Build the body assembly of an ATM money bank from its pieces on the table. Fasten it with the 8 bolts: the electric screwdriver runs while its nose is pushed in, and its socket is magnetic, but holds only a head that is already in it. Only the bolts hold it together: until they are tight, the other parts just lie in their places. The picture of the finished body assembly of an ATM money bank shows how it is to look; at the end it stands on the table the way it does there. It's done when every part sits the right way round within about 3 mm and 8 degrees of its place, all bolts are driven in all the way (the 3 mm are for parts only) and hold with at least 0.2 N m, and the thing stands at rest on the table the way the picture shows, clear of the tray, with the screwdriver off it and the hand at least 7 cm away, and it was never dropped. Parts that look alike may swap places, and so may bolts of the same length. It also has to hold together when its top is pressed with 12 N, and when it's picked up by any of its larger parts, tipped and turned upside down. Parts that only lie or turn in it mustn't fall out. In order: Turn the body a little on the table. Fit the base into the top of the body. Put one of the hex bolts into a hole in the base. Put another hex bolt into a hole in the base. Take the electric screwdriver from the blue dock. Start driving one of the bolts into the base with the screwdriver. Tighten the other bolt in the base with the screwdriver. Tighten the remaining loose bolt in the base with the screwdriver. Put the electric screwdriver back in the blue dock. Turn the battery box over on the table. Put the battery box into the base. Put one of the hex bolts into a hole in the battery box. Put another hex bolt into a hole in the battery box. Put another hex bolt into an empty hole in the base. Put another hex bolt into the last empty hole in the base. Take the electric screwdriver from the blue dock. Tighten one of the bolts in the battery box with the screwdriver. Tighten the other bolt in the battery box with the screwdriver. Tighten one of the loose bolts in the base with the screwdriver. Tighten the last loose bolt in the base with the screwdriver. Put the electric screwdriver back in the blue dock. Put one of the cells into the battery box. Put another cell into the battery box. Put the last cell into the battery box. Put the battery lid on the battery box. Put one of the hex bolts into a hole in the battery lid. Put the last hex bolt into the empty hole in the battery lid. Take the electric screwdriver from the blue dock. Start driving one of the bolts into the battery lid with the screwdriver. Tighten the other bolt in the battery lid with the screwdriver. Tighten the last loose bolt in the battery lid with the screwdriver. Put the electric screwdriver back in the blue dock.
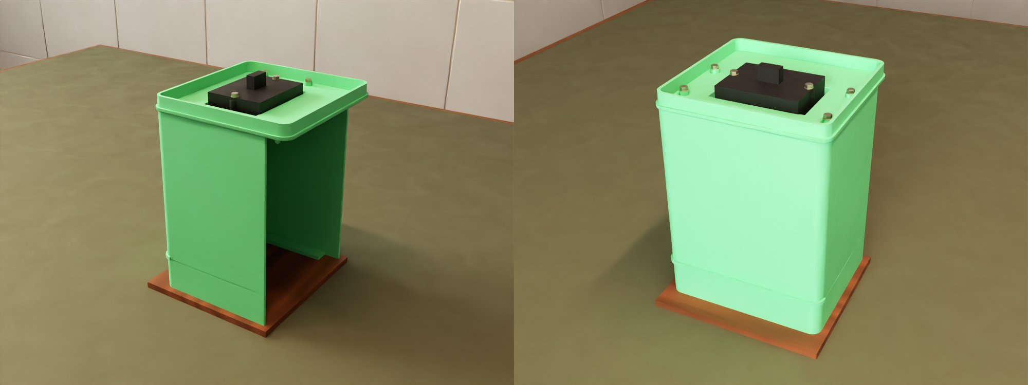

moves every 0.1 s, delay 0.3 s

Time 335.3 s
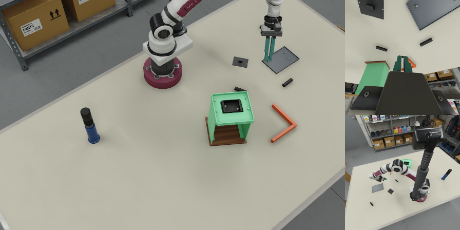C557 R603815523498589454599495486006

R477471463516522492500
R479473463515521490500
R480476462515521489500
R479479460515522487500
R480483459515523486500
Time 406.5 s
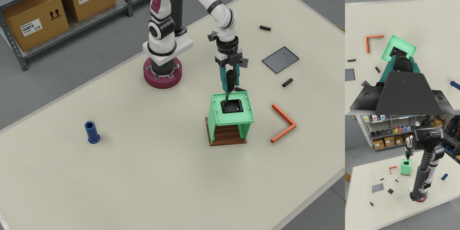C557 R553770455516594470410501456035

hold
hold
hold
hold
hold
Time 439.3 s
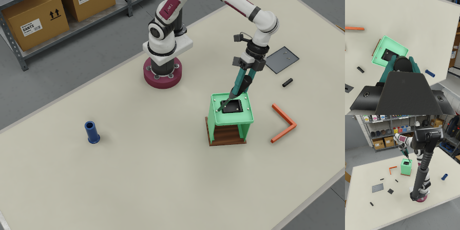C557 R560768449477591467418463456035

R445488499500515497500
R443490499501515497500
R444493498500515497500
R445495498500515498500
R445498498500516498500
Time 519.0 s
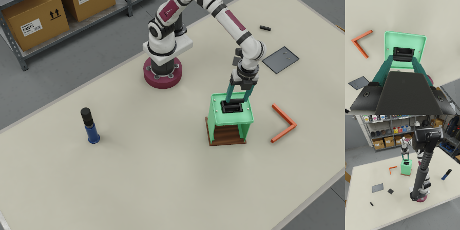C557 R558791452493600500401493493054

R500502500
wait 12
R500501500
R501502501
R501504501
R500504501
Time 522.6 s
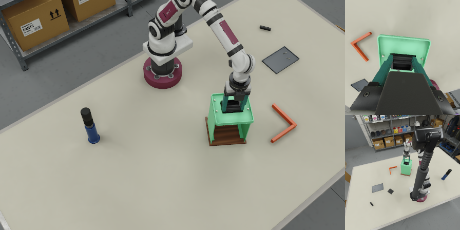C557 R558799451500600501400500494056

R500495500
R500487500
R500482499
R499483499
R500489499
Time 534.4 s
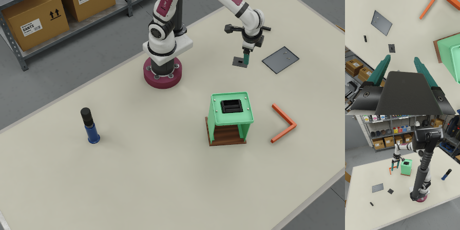C557 R579785510514594532471535411068

R517525550506474487500
R517524550506475487500
R516524550506476487500
R516525551506477486500
R515525550506478486500
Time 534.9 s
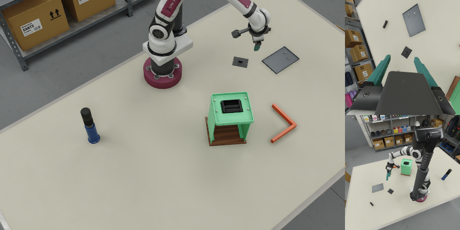C557 R589797537513587548526544414068

R516525549506478486500
R517524549506479486500
R517525550506480486500
R517525551506480485500
R518525551506481485500
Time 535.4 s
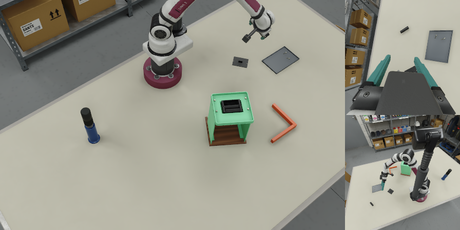C557 R596808561509580559564541435068

R518525551506482485500
R517525550505483486500
R517525550505483485500
R517524550505483485500
R515524546505485486500
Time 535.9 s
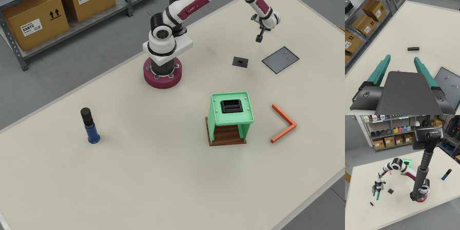C557 R606823590503571570592525470068

R514525542505487487500
R510523528503492491500
R504520512502497495500
R502513503501500498500
hold
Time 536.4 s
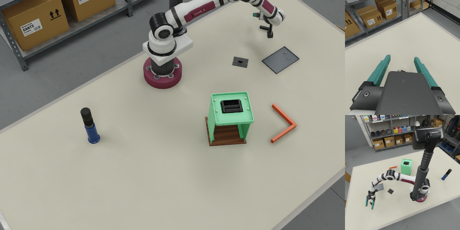C557 R614836613498566575600504499068

hold
hold
hold
hold
hold
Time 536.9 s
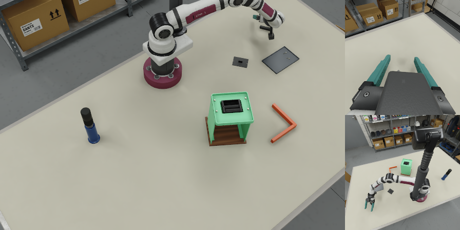C557 R615840615499565576600502500068

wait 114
R500496499
R500490498501501500500
R501487488503507500500
R503489474505516499500
R505494464504522499500
R504502460501524500500
R502509468499519501500
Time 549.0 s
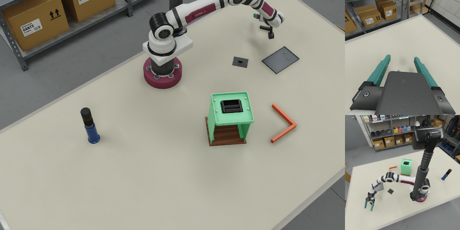C557 R615836611505563578600501493068

R500515484499509501500
R500513496
R500506500
hold
R500500500
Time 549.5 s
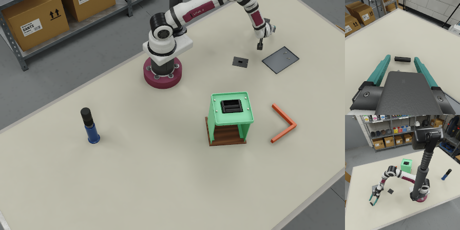C557 R616839597527561574593501464068

hold
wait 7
R501504501500501500500
R501509503
R502510505
R503509505
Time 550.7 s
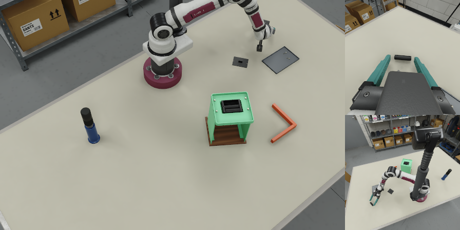C557 R616840597528562574593501464068

R502505504
hold
R500500500
R500500500500500500460
R500500500500500500460
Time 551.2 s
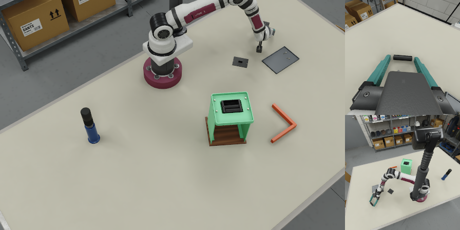C557 R617844599528562574593501464068

R500500500500500500460
R500500500500500500460
R500500500500500500490
R500500500500500500490
R500500500500500500490
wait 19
R500498500
R500491500
R498485499500497500500
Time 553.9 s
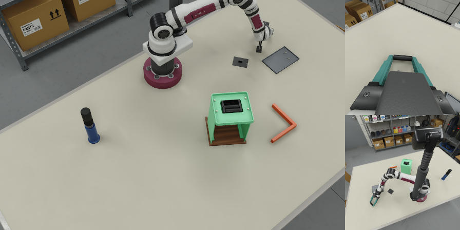C557 R617844599528562574593501464054

R493482498501489501500
R488484495502481503500
R483490492501475505500
R480495490499472506500
R478498488496470508500
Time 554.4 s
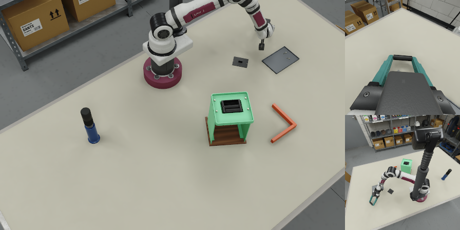C557 R615837598517561577597503477054

R477499485491470510500
R478500483486471510500
R479500481482473510500
R480500481478476509500
R481500481474480506500
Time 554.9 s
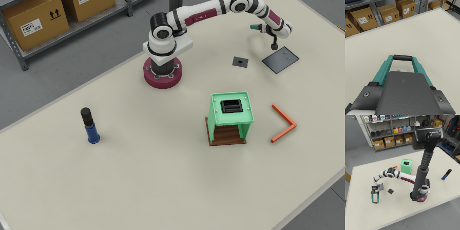C557 R604835592469568566595518526054

R484500481470486501500
R486500481467491496500
R488500482466494494500
R490499482466494493500
R491499483467494491500
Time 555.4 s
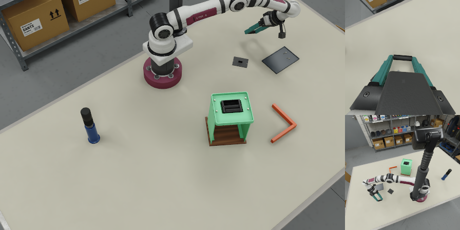C557 R596835583449583522583540539054

R494499485468495490500
R496500486468495489500
R498500487468495487500
R501502489469495485500
R504503491471495483500
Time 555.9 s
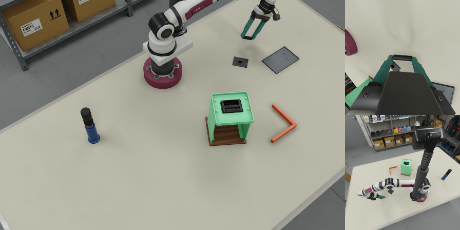C557 R591835574465585461587545520054

R508504493474493479500
R511505495478490476500
R513507498483488475500
R512510499487487477500
R508516500492490484500
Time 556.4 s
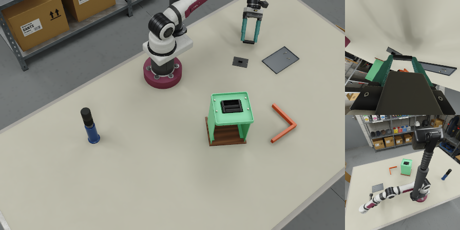C557 R594836569497563422597520513054

R503519500496495492500
R501515500499498497500
R500508500
hold
R499502500
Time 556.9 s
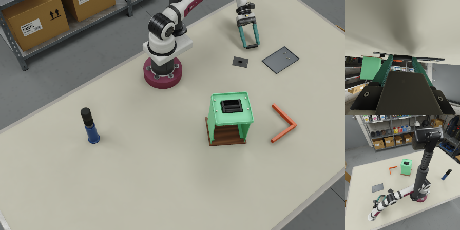C557 R597844569522549415597499525054

hold
hold
hold
R499502500501500501514
hold
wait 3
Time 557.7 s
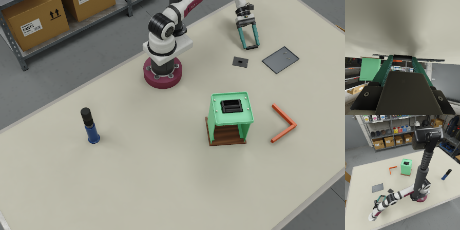C557 R597844569523549416597498525062

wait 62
R500499501
R499496504
R498491507
R497483507500501502500
R497477505500503505500
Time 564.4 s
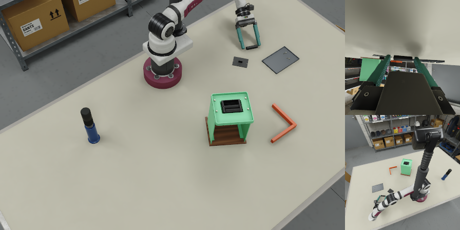C557 R597844570522549416597498525068

R496478501501507512500
R495481499502510519500
R495484499506510522500
R495486500511509523500
R495489501516507523500
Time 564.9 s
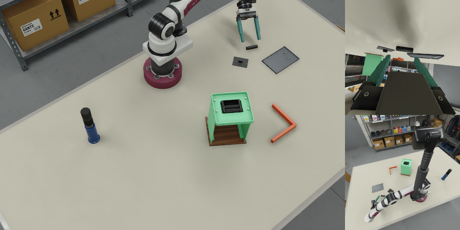C557 R595835572511553416598510519068

R495492502521505521500
R496495502524503519500
R496497503526502519500
R496499503526501518500
R496500504527500517500
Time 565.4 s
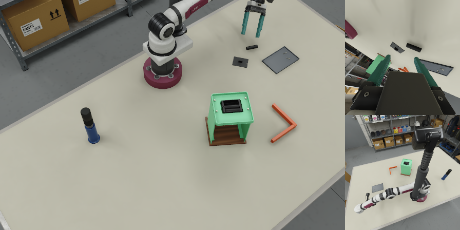C557 R593829572479569430590541514068

R497502504527500516500
R497503504527500515500
R497505504528500514500
R498505504528500514500
R499505504528502511500
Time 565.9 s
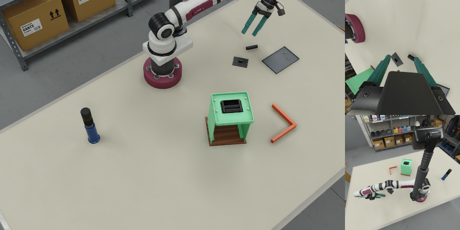C557 R591829574451583472572556540068

R499506504528505507500
R500507505527510502500
R501507505525515498500
R503507505522520495500
R505507505520524493500
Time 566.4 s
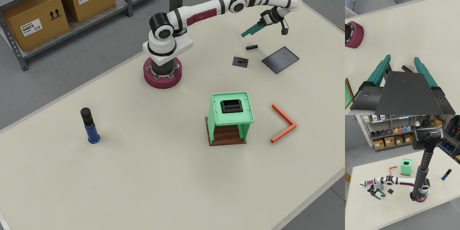C557 R590831577436576515565542564068

R506507504516526492500
R506507503513527491500
R506509502508527491500
R506511501504525493500
R504514500502516496500
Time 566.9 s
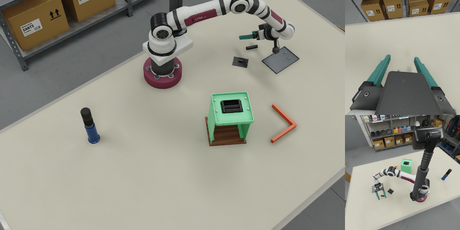C557 R592835579461567563590512543068

R502514499501507498500
R500509499500502499500
R500503500
hold
hold
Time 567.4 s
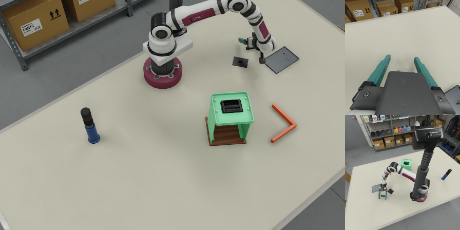C557 R593842579488565575599502515068

hold
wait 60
R500497500
R500491500498499501500
R499486500495496504500
R497487498489489508500
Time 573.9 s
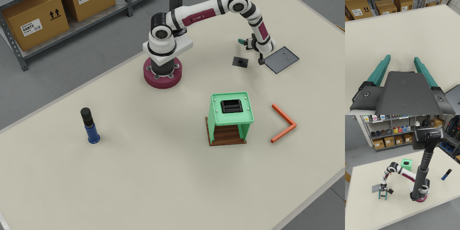C557 R593842579488565575599501515068

R496490496483485510500
R497494493476485510500
R499495492471488506500
R501496492468492499500
R502497492468496493500
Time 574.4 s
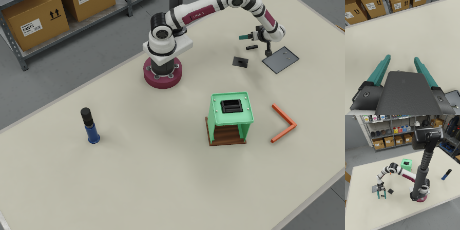C557 R592836577467578553593520530068

R503499492468498489500
R505500492469498487500
R506502492470498485500
R506505492472498482500
R506508493476498480500
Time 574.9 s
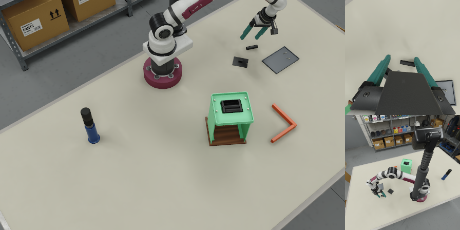C557 R594835573475597500594525523068

R506509496482497480500
R505508498489497485500
R503505500495497491500
R500503500499498496500
hold
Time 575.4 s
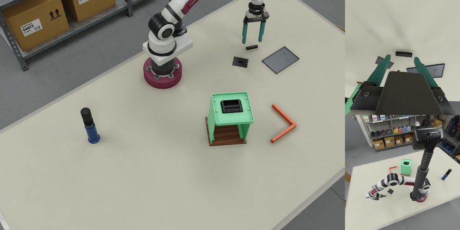C557 R597838570506593464598502521068

R500500500
R500500500
hold
hold
hold
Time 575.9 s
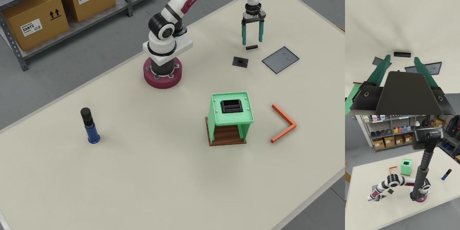C557 R597839571510592463597499522068

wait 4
R500503499
R500508498500499500500
R500511497
R500512497
R500509498
hold
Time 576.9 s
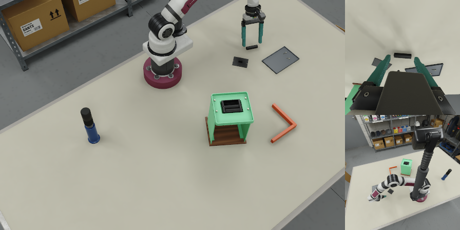C557 R597842570510592463597499523068

hold
R500499500500500500460
R500500500500500500460
R500500500500500500460
R500500500500500500460
R500500500500500500490
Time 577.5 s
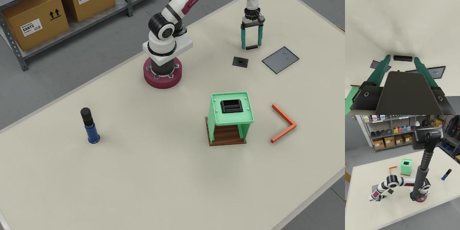C557 R597844569510592463597499523067

R500500500500500500490
R500500500500500500490
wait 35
R500497500
R500491500
R498482494
R495473483500501502500
R491468471500503504500
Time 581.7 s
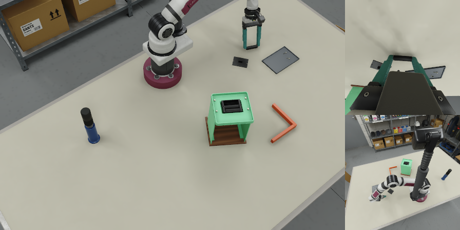C557 R597843569510592463597499523054

R487467462500504505500
R485469457500504506500
R483470456501504506500
R482470455501505506500
R482470455502504506500
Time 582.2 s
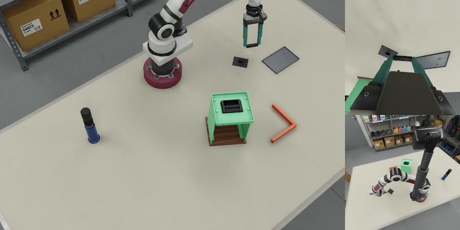C557 R593828556505593465598502520054

R482471455502504505500
R481470455502504505500
R482469454503503505500
R483470455504503504500
R484471455504503503500
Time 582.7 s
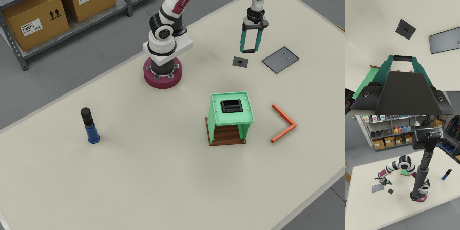C557 R584813533495595470599510513054

R484470456503502503500
R484471456504502502500
R484474456505502502500
R483478454505502501500
R482481452504502501500
